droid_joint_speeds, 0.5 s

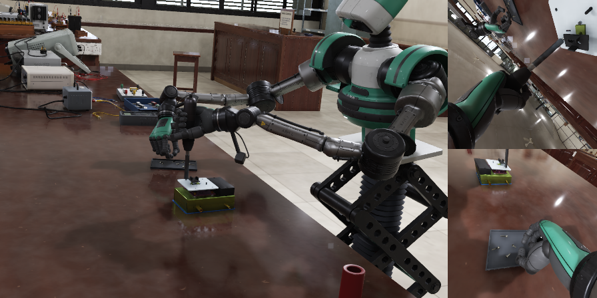R joints 54 37 -26 57 81 -82 -43, 583 -293 21, -27 20 -94, 69 72 -4, 1, tips 18 35 106, 19 59 108, 6 44 74, -10 40 66, -21 39 59. L joints 61 31 -54 88 53 -24 -93, 710 34 196, 99 -8 -12, 10 97 22, 0, tips 35 -63 103, 20 -36 70, 5 -35 70, -9 -30 67, -21 -28 66. Torso joints 207. Base. Camera 1106 1400 540, -37 -89 -26, -93 36 8

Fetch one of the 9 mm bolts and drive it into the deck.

[0.00, 0.00, 0.00, 0.00, 0.00, 0.00, 0.00, 0.98, 0.000, 0.000, 0.000, 0.000, 0.000, 0.000, 0.000, 0.000, 0.000, 0.000, 0.000, 0.000, 0.000, 0.000, 0.000, 0.00, -0.01, -0.01, -0.02, 0.01, 0.01, -0.01, 1.00, 0.000, 0.000, 0.000, 0.000, 0.000, 0.000, 0.000, 0.000, 0.000, -0.002, 0.000, 0.000, 0.000, 0.000, 0.000, 0.000, 0.000, 0.000, 0.000]
